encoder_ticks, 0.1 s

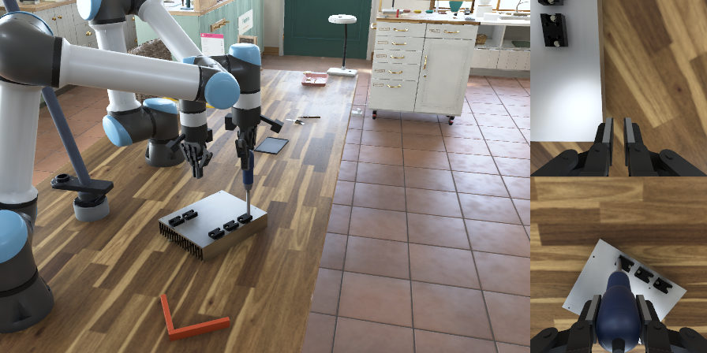R joints 32 16 88 104 90 32, 494 8 235, 0 -1 -100, 0 -100 1, 34. L joints 32 -6 129 122 90 91, 313 100 137, 0 -1 -100, -85 52 -1, 10. Camera 802 -1122 781, -20 87 -46, 97 22 0
2411,2230,3051,3226,3070,2411,34,2416,1974,3511,3439,3069,3083,10

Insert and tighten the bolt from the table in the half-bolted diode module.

2410,2230,3057,3232,3068,2410,24,2416,1974,3511,3439,3069,3083,10
